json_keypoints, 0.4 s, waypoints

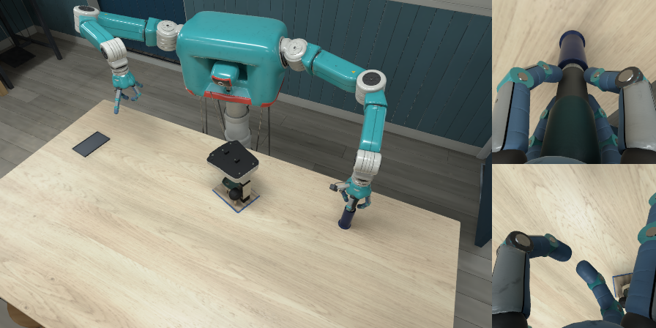R 329 -331 299, 0 0 -100, 0 100 0, 12, tips 0 -13 111, 90 0 114, 0 13 111, -96 0 108. L 464 583 140, -3 3 -100, -34 -94 -1, 32, tips 0 22 123, 24 0 123, 0 -23 123, -20 0 123. Base. Camera 1212 430 1079, -64 -21 -74, -29 96 -1
{"right": {"points": [329.5, -330.7, 418.8, 329.2, -347.1, 298.9, 329.3, -315.2, 298.8], "thumb": [0.0, -12.6, 111.3], "index": [90.1, 0.0, 113.7], "middle": [0.0, 12.7, 111.5], "ring": [-96.0, 0.0, 108.4]}, "left": {"points": [467.6, 579.7, 259.6, 455.4, 558.5, 139.3, 472.8, 607.0, 140.1], "thumb": [0.0, 22.4, 122.7], "index": [24.1, 0.0, 122.9], "middle": [0.0, -22.5, 122.8], "ring": [-19.8, 0.0, 122.7]}, "base": [0.0, 0.0, 0.000]}

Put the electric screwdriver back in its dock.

{"right": {"points": [329.6, -330.5, 418.9, 329.3, -346.9, 299.0, 329.4, -314.9, 298.9], "thumb": [0.0, -13.2, 111.3], "index": [94.0, 0.0, 110.3], "middle": [0.0, 13.2, 111.4], "ring": [-95.9, 0.0, 109.0]}, "left": {"points": [467.4, 579.6, 258.0, 446.2, 534.4, 137.4, 480.9, 631.1, 138.8], "thumb": [0.0, 48.1, 122.9], "index": [48.9, 0.0, 123.0], "middle": [0.0, -48.3, 122.9], "ring": [-49.3, 0.0, 122.9]}, "base": [0.2, 0.0, 0.000]}
